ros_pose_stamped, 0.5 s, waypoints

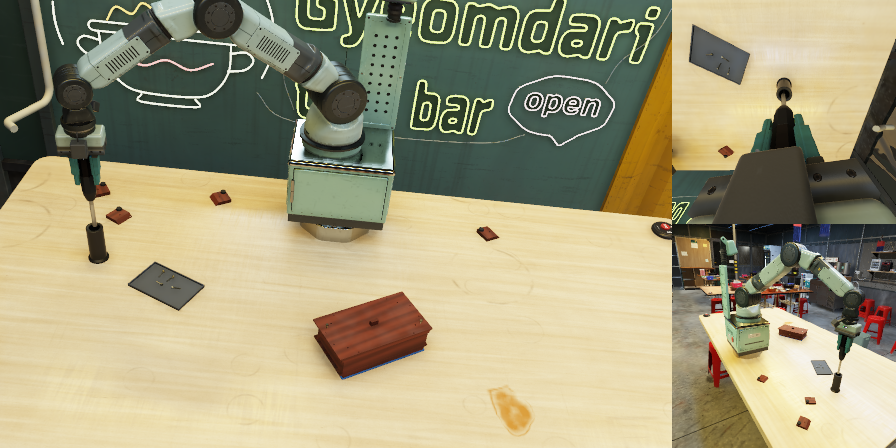R 239 -561 993, -1 0 -100, 19 -98 -1, 29. Camera 1511 -35 1917, -79 2 -61, -4 99 9
pose: {position: {x: 0.2391, y: -0.5611, z: 0.9929}, orientation: {x: -0.996, y: -0.094, z: 0.004, w: 0.002}}
gripper: {position: 0.0292}

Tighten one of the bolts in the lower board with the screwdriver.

pose: {position: {x: 0.2804, y: -0.4711, z: 1.0361}, orientation: {x: -0.990, y: -0.144, z: 0.004, w: 0.004}}
gripper: {position: 0.0000}
